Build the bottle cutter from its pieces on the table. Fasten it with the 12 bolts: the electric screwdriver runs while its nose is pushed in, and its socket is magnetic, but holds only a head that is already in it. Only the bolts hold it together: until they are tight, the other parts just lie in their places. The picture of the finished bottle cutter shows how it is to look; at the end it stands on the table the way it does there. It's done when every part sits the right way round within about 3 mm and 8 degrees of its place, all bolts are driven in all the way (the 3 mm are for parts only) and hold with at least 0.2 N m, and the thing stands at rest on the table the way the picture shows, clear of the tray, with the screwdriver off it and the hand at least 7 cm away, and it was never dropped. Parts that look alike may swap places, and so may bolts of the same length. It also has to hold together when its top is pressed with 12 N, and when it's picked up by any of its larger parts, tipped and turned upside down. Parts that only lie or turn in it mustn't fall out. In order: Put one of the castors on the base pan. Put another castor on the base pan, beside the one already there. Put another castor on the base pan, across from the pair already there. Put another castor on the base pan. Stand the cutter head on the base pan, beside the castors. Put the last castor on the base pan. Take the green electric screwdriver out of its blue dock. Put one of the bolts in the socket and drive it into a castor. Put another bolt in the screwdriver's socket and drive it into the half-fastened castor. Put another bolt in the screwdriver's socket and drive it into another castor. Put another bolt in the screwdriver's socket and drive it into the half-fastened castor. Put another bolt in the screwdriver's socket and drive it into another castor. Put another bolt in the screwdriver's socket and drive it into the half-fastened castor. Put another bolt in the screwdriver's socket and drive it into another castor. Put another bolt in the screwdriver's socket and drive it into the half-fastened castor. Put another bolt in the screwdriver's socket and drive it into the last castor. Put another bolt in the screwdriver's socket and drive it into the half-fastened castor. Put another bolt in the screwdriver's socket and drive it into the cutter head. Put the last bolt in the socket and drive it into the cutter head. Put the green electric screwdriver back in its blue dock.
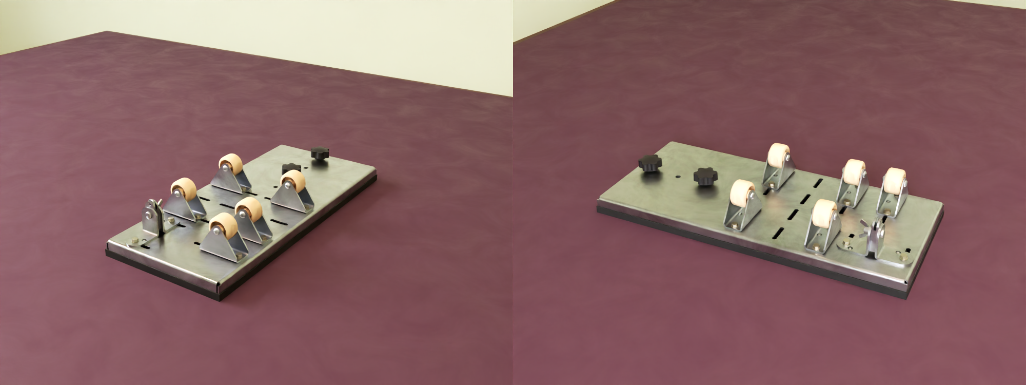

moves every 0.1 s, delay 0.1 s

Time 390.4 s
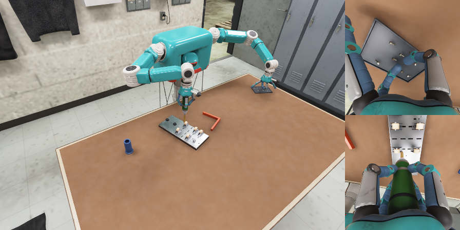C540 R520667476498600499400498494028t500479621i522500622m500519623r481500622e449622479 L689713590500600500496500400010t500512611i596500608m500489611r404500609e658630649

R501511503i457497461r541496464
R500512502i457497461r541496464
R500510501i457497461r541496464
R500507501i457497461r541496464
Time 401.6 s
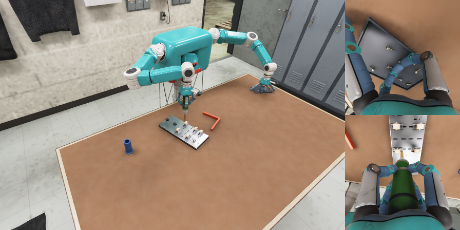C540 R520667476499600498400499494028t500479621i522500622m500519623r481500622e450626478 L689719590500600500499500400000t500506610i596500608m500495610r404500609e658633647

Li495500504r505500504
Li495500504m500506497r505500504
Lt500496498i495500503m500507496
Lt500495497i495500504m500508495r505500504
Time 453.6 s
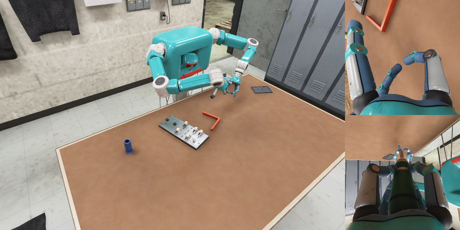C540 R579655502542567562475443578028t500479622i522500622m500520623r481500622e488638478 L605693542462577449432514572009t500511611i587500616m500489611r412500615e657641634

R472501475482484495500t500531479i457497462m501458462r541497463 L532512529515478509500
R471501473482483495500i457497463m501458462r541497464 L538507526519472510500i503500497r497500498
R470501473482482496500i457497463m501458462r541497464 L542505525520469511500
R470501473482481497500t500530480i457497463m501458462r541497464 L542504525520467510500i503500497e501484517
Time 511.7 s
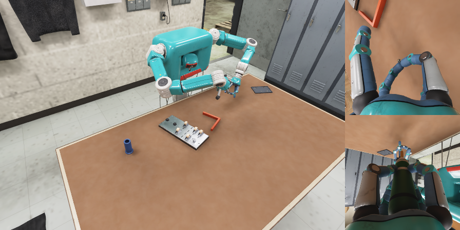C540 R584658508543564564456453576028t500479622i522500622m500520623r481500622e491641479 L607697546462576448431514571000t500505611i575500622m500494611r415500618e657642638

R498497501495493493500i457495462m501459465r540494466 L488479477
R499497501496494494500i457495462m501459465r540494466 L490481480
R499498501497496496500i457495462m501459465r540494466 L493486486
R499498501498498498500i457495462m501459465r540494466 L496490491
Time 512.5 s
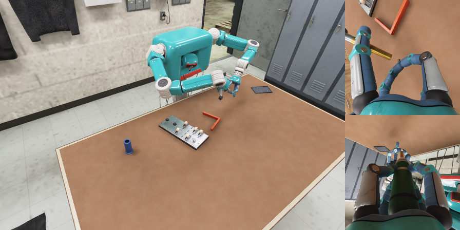C540 R584658508542564564442466573028t500479622i522500622m500520623r481500622e491642479 L602686533462577448431514571000t500505611i575500622m500494611r415500618e656640625

Ri457495462m501459465r540494466
Ri457495462m501459465r540494466
Ri457495462m501459465r540494466
Ri457495462m501459465r540494466
Ri457495462m501459465r540494466
Ri457495462m501459465r540494466
Ri457495462m501459465r540494466
Ri457495462m501459465r540494466
Ri457495462m501459465r540494466
Ri457495462m501459465r540494466
Ri457495462m501459465r540494466
Ri457495462m501459465r540494466
Ri457495462m501459465r540494466
Ri457495462m501459465r540494466
Ri457495462m501459465r540494466
Ri457495462m501459465r540494466
Ri457495462m501459465r540494466
Ri457495462m501459465r540494466
Ri457495462m501459465r540494466
Ri457495462m501459465r540494466
Ri457495462m501459465r540494466
Ri457495462m501459465r540494466
Ri457495462m501459465r540494466
Ri457495462m501459465r540494466
Ri457495463m501459465r540494467
Ri457495463m501459465r540494467 L499498500
Ri457495462m501459465r540494466 L498496499
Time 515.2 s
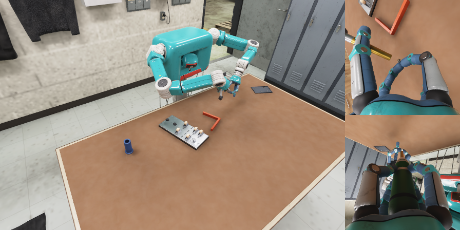C540 R584658508543564564441466574028t500479622i522500622m500520623r481500622e491642479 L602686533462576448431514571000t500505611i575500622m500494611r415500618e656640625

Ri457495462m501459465r540494466 L497493498
Ri457495462m501459465r540494466 L497492498
Ri457495463m501459465r540494467 L497493498
Ri457495463m501459465r540494467 L498495499
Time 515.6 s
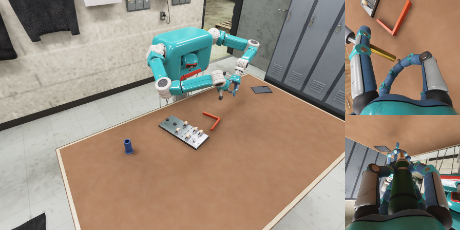C540 R584658508543564564441466574028t500479622i522500622m500520623r481500622e491642479 L601684532462576448431514571000t500505611i575500622m500494611r415500618e655639623

Ri457495462m502459465r540494466 L499496500
Ri457495462m502459465r540494466 L499497500
Ri457495462m502459465r540494466
Ri457495462m502459465r540494466 L499498500
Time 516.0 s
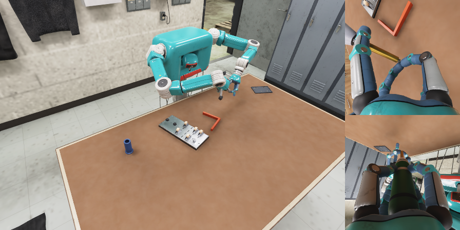C540 R584658508543564564441466574028t500479622i522500622m500520623r481500622e491642479 L600683531462576448431514571000t500505611i575500622m500494611r415500618e655639623

Ri457495463m502459465r540494467 L499497500
Ri457495463m502459465r540494467 L500497500
Ri457495463m502459466r540494467 L500498500
Ri457495462m502459465r540494467
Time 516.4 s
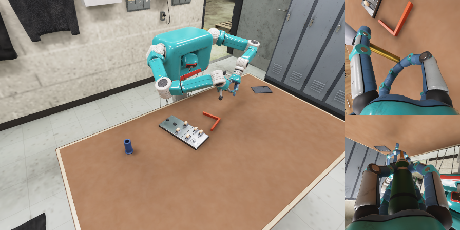C540 R584658508543564564441466573028t500479622i522500622m500520623r481500622e491642479 L600683531462576448431514571000t500505611i575500622m500494611r415500618e655639622

Ri457495462m502459465r540494467
Ri457495462m502459465r540494467 Lm500509492
Ri457495462m502459465r540494466
Ri457495462m502459465r540494466
Ri457495463m502459465r540494467
Ri457495463m502459465r540494467
Ri457495462m502459465r540494467
Ri457495462m502459465r540494467
Ri457495462m502459465r540494467
Ri457495463m502459465r540494467
Ri457495463m502459465r540494467
Ri457495462m502459465r540494467
Ri457495462m502459465r540494467
Ri457495462m502459465r540494467
Ri457495463m502459465r540494467
Ri457495463m502459465r540494467
Ri457495462m502459465r540494467
Ri457495462m502459465r540494467
Ri457495462m502459465r540494467
Ri457495463m502459465r540494467
Ri457495463m502459465r540494467
Ri457495462m502459465r540494467
Ri457495462m502459465r540494467
Ri457495462m502459465r540494467
Ri457495463m502459465r540494467
Ri457495463m502459465r540494467
Ri457495462m502459465r540494467
Ri457495462m502459465r540494467
Ri457495462m502459465r540494467
Ri457495463m502459465r540494467
Ri457495463m502459465r540494467
Ri457495462m502459465r540494467
Ri457495462m502459465r540494467
Ri457495462m502459465r540494467
Ri457495463m502459465r540494467
Ri457495463m502459465r540494467
Ri457495462m502459465r540494467
Ri457495462m502459465r540494467
Ri457495462m502459465r540494467
Ri457495463m502459465r540494467
Ri457495463m502459465r540494467
Ri457495462m502459465r540494467
Ri457495462m502459465r540494467
Ri457495462m502459465r540494467 L499498500
Ri457495462m502459465r540494467 L498498500501499501500
Ri457495462m502459465r540494466 L498497500501498502500
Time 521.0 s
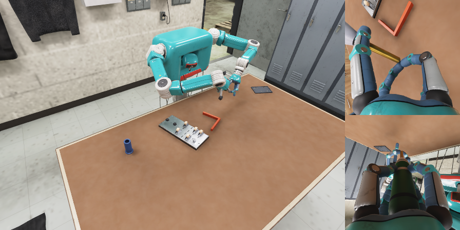C540 R584658508543564564441466574028t500479622i522500622m500520623r481500622e491642479 L600683531462577448431514571000t500505611i575500622m500494611r415500618e655639622

Ri457495463m502459465r540494467 L498497500501497502500
Ri457495462m502459465r540494467 L498497500
Ri457495462m502459465r540494467 L498498500
Ri457495463m502459466r540494467 L499498500499502499500t500498498m500505496
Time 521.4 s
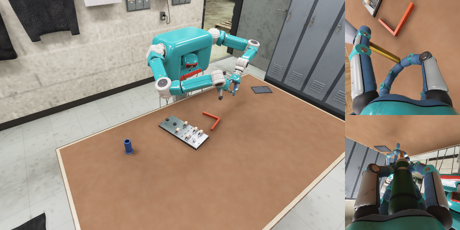C540 R584658508543564564441466574028t500479622i522500622m500520623r481500622e491642479 L600683530462577448429511569000t500505611i575500622m500494611r415500618e655639622

Ri457495463m502459466r540494467 L500498500497506496500t500499500m500501500
Ri457495463m502459465r540494467 L500498500496507495500t500501500m500499500
Ri457495462m502459465r540494467 L500499500497505496500t500503500m500497500
R499497500i457495462m502459465r540494467 L501501503t500504499m500496499
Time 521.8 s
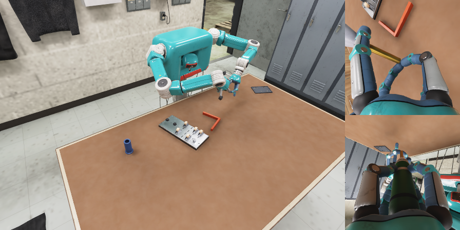C540 R584658508543564564441466574028t500479622i522500622m500520623r481500622e491642479 L600683530462576448434517573000t500506611i575500622m500493611r415500618e655639622

R497494498t500530480i457495463m502459465r540494467 L503505508t500504500m500495500
R495491495t500531479i457495463m502459465r540494467 L505510513501499500500t500503500i501500499m500497500r499500499
R494490494i457495463m502459465r540494467 L506513517501499501500t500502500i511500494r494500496
R493492493498499500500i457495463m502459466r540494467 L508517523501499501500i512500493r491500493
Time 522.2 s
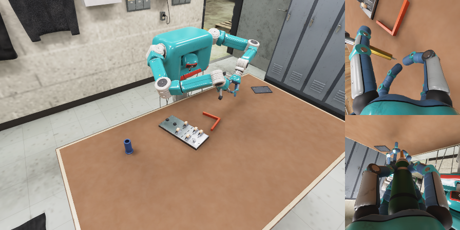C540 R583657507543564564441466574028t500479622i522500622m500520623r481500622e490641479 L602685533462577448435518574008t500510611i575500622m500489611r415500618e656639624

R491494492496497499500i457495462m502459465r540494467 L510523531502498501500t500501500i511500493
R488496489493495499500i457495462m502459465r540494467 L515525535503497501500i511500492r493500494
R483498486489493498500i457495463m502459465r540494467 L522521534504496500500i510500493e503495532
R479500482485490498500i457495463m502459465r540494467 L529515533506497498500i507500495
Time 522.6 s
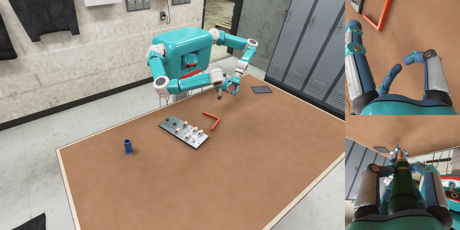C540 R579655503541568562438471573028t500479622i522500622m500520623r481500622e488639478 L607695545462578449433515573009t500511611i588500615m500489611r407500611e657642637

R475502479482487499500i457495463m502459465r540494467 L536509531509497496500i504500497
R473502477481485499500i457495463m502459465r540494467 L541506530510497495500r499500499
R472503476482484499500i457495462m502459465r540494467 L542505529510497495500i501500499
R472502476482484500500i457495462m502459465r540494467 L541504530511498495500
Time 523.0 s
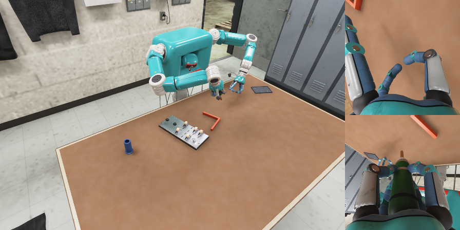C540 R569657493532581550425490565028t500479622i522500622m500520623r481500622e483634476 L622701558469585457430510570009t500511611i596500609m500489611r404500609e658636648

R473502477482483501500i457495463m502459465r540494467 L541504529511497494500
R473502477482483502500i457495463m502459465r540494467 L541504529510497494500
R473503477483482503500i457495462m502459465r540494466 L541504529510497494500i502500498
R472502476484482504500i457495462m502459465r540494467 L542504530510497494500
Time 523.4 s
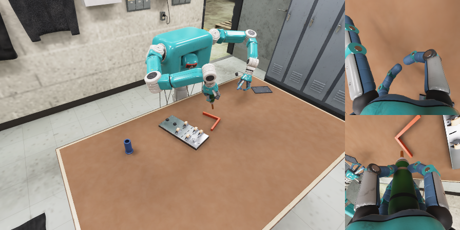C540 R557659483521592533411504545028t500479622i522500622m500520623r481500622e477630475 L640704571477592469427505569009t500511611i595500610m500489611r404500608e657630656

R472502476485481504500i457495462m502459465r540494467 L543505529510497494500
R473502477486481505500i457495462m502459465r540494467 L543505529510497494500
R474502479486482506500t500531478i457495462m502459465r540494467 L542504529509497493500
R476501480488484506500i457495462m502459465r540494467 L541504529509497493500e499493503
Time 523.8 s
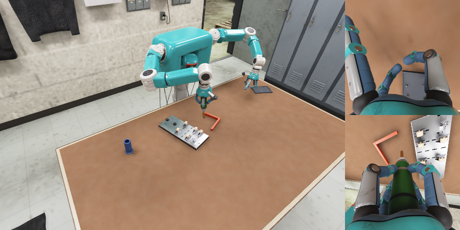C540 R545662472507599515402505517028t500479622i522500622m500520623r481500622e472626475 L659707584486598483425501566009t500511611i595500610m500489611r404500608e657627660

R479501483491486506500i457495462m502459465r540494467e491497500 L540505529509497493500
R485501488493489504500t500531479i457495462m502459465r540494467 L536505525508497494500e500499499
R491504494496494503500i457495462m502459465r540494467e496503500 L529505520507498495500
R496501497497497501500i457495462m502459465r540494467 L522502514505498496500e501499497
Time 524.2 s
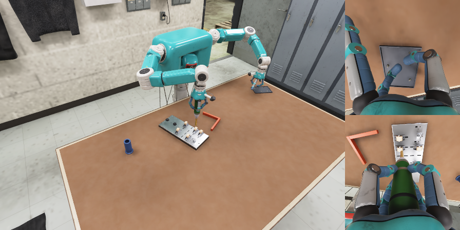C540 R536665464497600502400497496028t500479622i522500622m500520623r481500622e467624475 L676710596496600495422500562009t500511611i595500610m500489611r404500608e656626661

R497505501i457495462m502459465r540494467 L509507509
R500499500i457495461m502459465r540494466 L504503502
R500500501i457495462m502459465r540494467 L499504501
Ri457495462m502459465r540494467 L499502501
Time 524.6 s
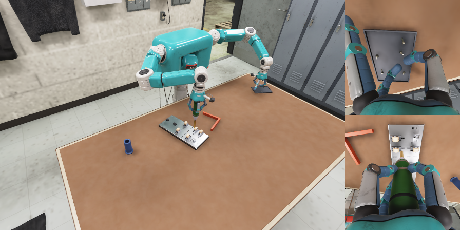C540 R535666463496600499400496493028t500479622i522500622m500520623r481500622e467626475 L682712600499600500421499561009t500511611i595500610m500489611r404500608e657627660

R499498501i457495462m502459465r540494467
Ri457495462m502459465r540494467
Ri457495462m502459465r540494467
Ri457495462m502459465r540494467
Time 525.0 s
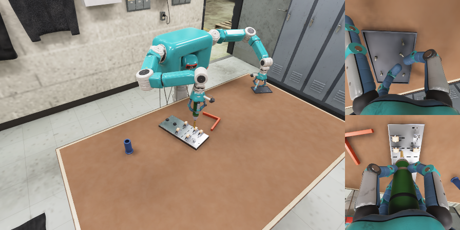C540 R535667463496600499400496493028t500479622i522500622m500520623r481500622e467626475 L682713600499600500421500561009t500511611i595500610m500489611r404500608e657627660

Ri457495462m502459465r540494467
Ri457495462m502459465r540494467
Ri457495462m502459465r540494467
Ri457495462m502459465r540494467
Ri457495462m502459465r540494467
Ri457495462m502459465r540494467
Ri457495462m502459465r540494467
Ri457495462m502459465r540494467
Ri457495462m502459465r540494467
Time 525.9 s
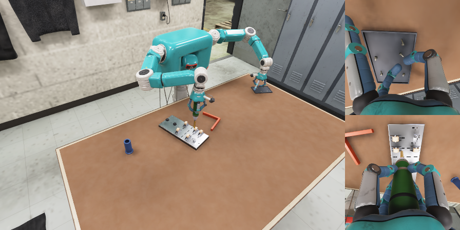C540 R535667463496600499400496493028t500479622i522500622m500520623r481500622e467626475 L682713600499600500421500561009t500511611i595500610m500489611r404500608e657627660

Ri457495462m502459465r540494467
Ri457495462m502459465r540494467
Ri457495462m502459465r540494467
Ri457495462m502459465r540494467
R500498501i457495462m502459465r540494467
R501503502i457495462m502459465r540494467
R502509503i457495462m502459465r540494467
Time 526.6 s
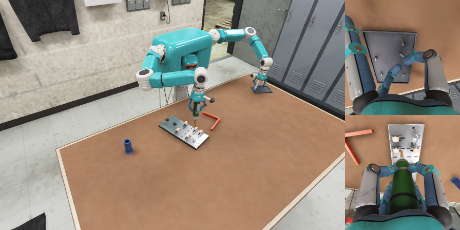C540 R535667463496600499400496493028t500479622i522500622m500520623r481500622e467626475 L682713600499600500421500561009t500511611i595500610m500489611r404500608e657627660

R501512503i457495462m502459465r540494467
R500512502i457495462m502459465r540494467
R499509501i457495462m502459465r540494467
R499505501i457495462m502459465r540494467
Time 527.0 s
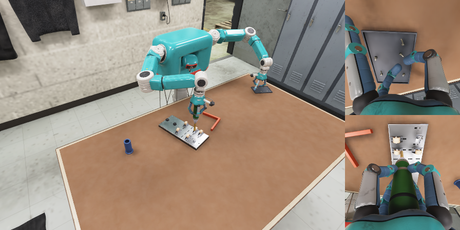C540 R536674463496600499400496493028t500479622i522500622m500520623r481500622e467629475 L682713600499600500421500561009t500511611i595500610m500489611r404500608e657627660

R499503501i457495462m502459465r540494467
R500501501i457495462m502459465r540494467
R500500501i457495462m502459465r540494467
R500499501i457495462m502459465r540494467
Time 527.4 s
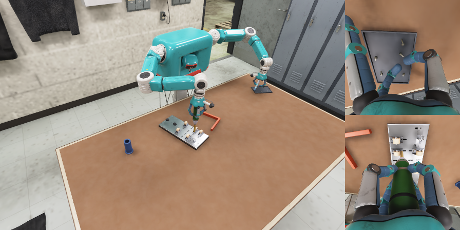C540 R536676463496600499400496493028t500479622i522500622m500520623r481500622e467630475 L682713600499600500421500561009t500511611i595500610m500489611r404500608e657627660

R499499501i457495462m502459465r540494467
R499499501i457495462m502459465r540494467
R499499501i457495462m502459465r540494467
R500499501i457495462m502459465r540494467
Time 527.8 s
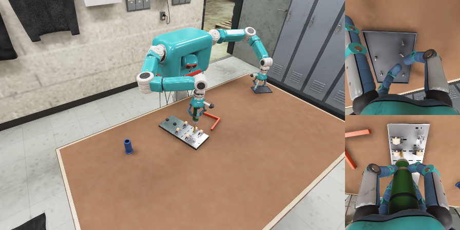C540 R536677463496600499400496493028t500479622i522500622m500520623r481500622e467631475 L682713600499600500421500561009t500511611i595500610m500489611r404500608e657627660

Ri457495462m502459465r540494467
Ri457495462m501459465r540494467
Ri457495462m501459465r540494467
Ri457495462m501459465r540494467
Ri457495462m501459465r540494467
R499498501i457495462m501459465r540494467
R499500501i457495462m501459465r540494467
R499503501i457495462m501459465r540494467
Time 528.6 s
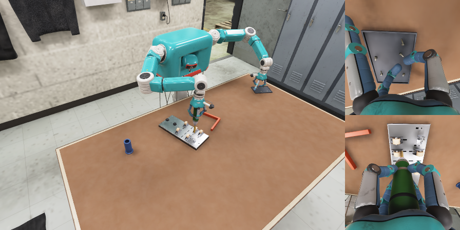C540 R536678464496600499400496493028t500479622i522500622m500520623r481500622e467631475 L682713600499600500421500561009t500511611i595500610m500489611r404500608e657627660

R500504501i457495462m501459465r540494467
R499505501i457495462m501459465r540494466
R499505500i457494462m501459465r540494466
Ri457494462m501459465r540494466
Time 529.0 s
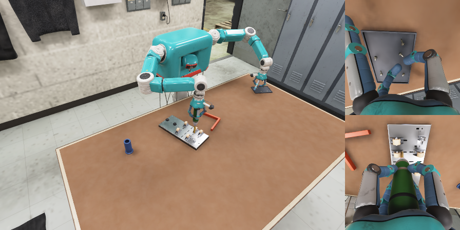C540 R536679464497600499400497493028t500479622i522500622m500520623r481500622e467632475 L682713600499600500421500561009t500511611i595500610m500489611r404500608e657627660

R499504501i457494462m501459465r540494466
R498505501i457494462m501459465r540494466
Ri457494462m501459465r540494466
Rt500530480i457494463m501459466r540494467
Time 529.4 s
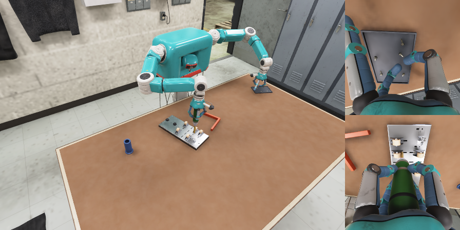C540 R536680463497600498400497493028t500479621i522500622m500520623r481500622e467632475 L682713600499600500421500561009t500511611i595500610m500489611r404500608e657627660

R499505501i457494463m501459466r540494467
Rt500531479i457494462m501459465r540494466
R498505501i457494462m501459465r540494467
Ri457494462m501459465r540494466
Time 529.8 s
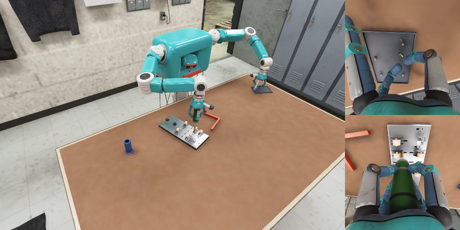C540 R536680464497600498400497493028t500479622i522500622m500520623r481500622e467632475 L682713600499600500421500561009t500511611i595500610m500489611r404500608e657627660

R498506501i457494463m501459466r540494467
Ri457494463m501459466r540494467
Rt500530480i457494463m501459466r540494467
Ri457494462m501459465r540494466
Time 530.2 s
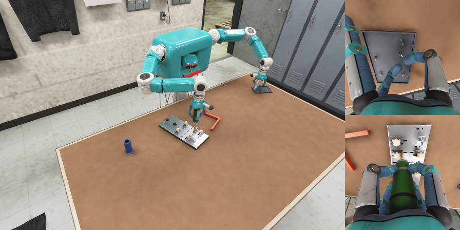C540 R536680464497600498400497493028t500479621i522500622m500520623r481500622e466632475 L682713600499600500421500561009t500511611i595500610m500489611r404500608e657627660

Rt500531479i457494462m501459465r540494466
Ri457494463m501459465r540494467
Ri457494463m501459465r540494467
Ri457494463m501459466r540494467
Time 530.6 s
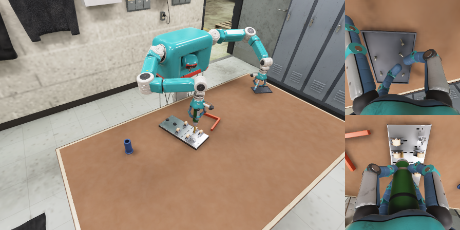C540 R536680464497600498400497493028t500479621i522500622m500520623r481500622e466632475 L682713600499600500421500561009t500511611i595500610m500489611r404500608e657627660

Ri457494462m501459465r540494466
R499506500i457494462m501459465r540494466
Ri457494462m501459465r540494466
Rt500530480i457494463m501459465r540494467
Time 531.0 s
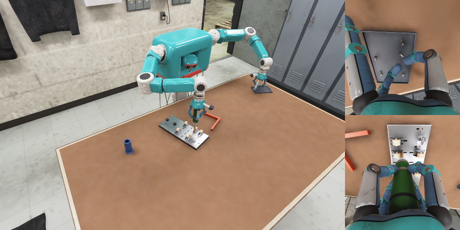C540 R536680463497600498400497493028t500479621i522500622m500520623r481500622e467632475 L682713600499600500421500561009t500511611i595500610m500489611r404500608e657627660

R498505501i457494463m501459465r540494467
Rt500531479i457494463m501459465r540494467
R498506501i457494462m501459465r540494467
Ri457494462m501459465r540494467
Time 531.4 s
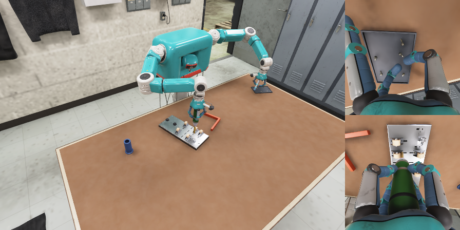C540 R536680463497600498400497493028t500479622i522500622m500520623r481500622e467632475 L682713600499600500421500561009t500511611i595500610m500489611r404500608e657627660

Rt500530480i457494463m501459466r540494467
Ri457494463m501459466r540494467
Rt500531479i457494463m501459465r540494467
Ri457494462m501459465r540494467
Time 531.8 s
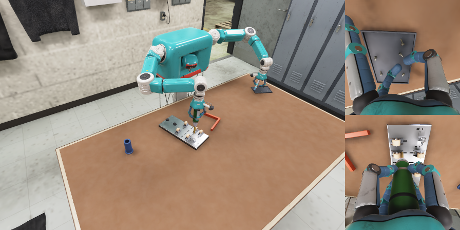C540 R536680463497600498400497493028t500479622i522500622m500520623r481500622e467632475 L682713600499600500421500561009t500511611i595500610m500489611r404500608e657627660

Ri457494462m501459465r540494467
R498506501i457494463m501459466r540494467
Rt500530480i457494463m501459466r540494467
Ri457494463m501459465r540494467
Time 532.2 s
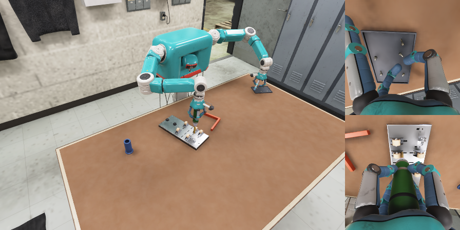C540 R536680463497600498400497493028t500479621i522500622m500520623r481500622e466632475 L682713600499600500421500561009t500511611i595500610m500489611r404500608e657627660

Rt500531479i457494463m501459465r540494467
Ri457494463m501459465r540494467
Ri457494463m501459465r540494467
Rt500530480i457494463m501459465r540494467
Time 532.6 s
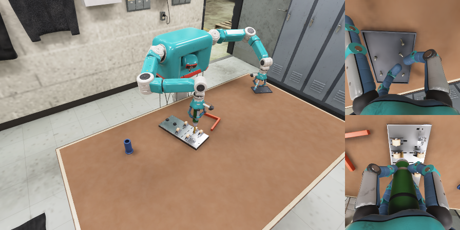C540 R536680463497600498400497493028t500479621i522500622m500520623r481500622e466632475 L682713600499600500421500561009t500511611i595500610m500489611r404500608e657627660

Ri457494463m501459465r540494467
Ri457494463m501459465r540494467
Rt500531479i457494463m501459465r540494467
Ri457494463m501459465r540494467
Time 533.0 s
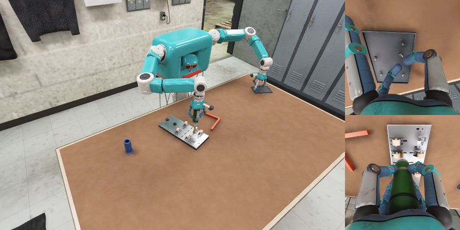C540 R536680463497600498400497493028t500479621i522500622m500520623r481500622e466632475 L682713600499600500421500561009t500511611i595500610m500489611r404500608e657627660

Ri457494463m501459465r540494467
Rt500530480i457494463m501459465r540494467
Ri457494463m501459465r540494467
Ri457494463m501459465r540494467
Rt500531479i457494463m501459465r540494467
Ri457494463m501459465r540494467
Ri457494463m501459465r540494467
Rt500530480i457494463m501459465r540494467
Ri457494463m501459465r540494467
Rt500531479i457494463m501459465r540494467
Ri457494463m501459465r540494467
Ri457494463m501459465r540494467
Rt500530480i457494463m501459465r540494467
Ri457494463m501459465r540494467
Rt500531479i457494463m501459465r540494467
Ri457494463m501459465r540494467
Ri457494463m501459465r540494467
Rt500530480i457494463m501459465r540494467
Ri457494463m501459465r540494467
Rt500531479i457494463m501459465r540494467
Ri457494463m501459465r540494467
Ri457494463m501459465r540494467
Rt500530480i457494463m501459465r540494467
Ri457494463m501459465r540494467
Rt500531479i457494463m501459465r540494467
R499505501i457494463m501459465r540494467
R499499501i457494463m501459465r540494467 L500503499500498500500
R499491501i457494463m501459465r540494467 L499509499500497499500
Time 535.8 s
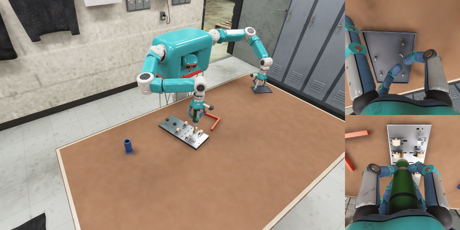C540 R536680464497600498400497493028t500479622i522500622m500520623r481500622e466632475 L682713600499600500421500561009t500511611i595500610m500489611r404500608e657627660

R499482501i457494463m501459465r540494467 L499510500500497499500
R499473500t500531478i457495461m501459465r540494466 L499508500500498500500
R499471501i457495462m501459465r540494467 L500506501
R499477501t500531479i457494462m501459465r540494467 L500505501
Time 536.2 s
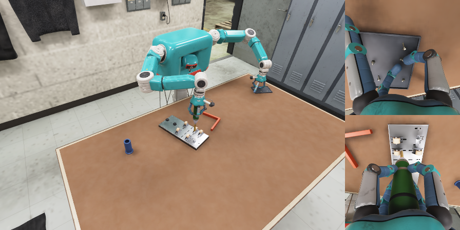C540 R536673463496600499400496493028t500479621i522500622m500520623r481500622e467629475 L682718600500600500418500558009t500511611i595500610m500489611r404500608e657630659

R500483500i457494462m501459465r540494466 L499503501
R499488501i457494462m501459465r540494467 L499501501t500497500m500503500
R499491501i457494462m501459465r540494467 Lt500496501m500504501
R500493501i457494462m501459465r540494467 Lt500496501
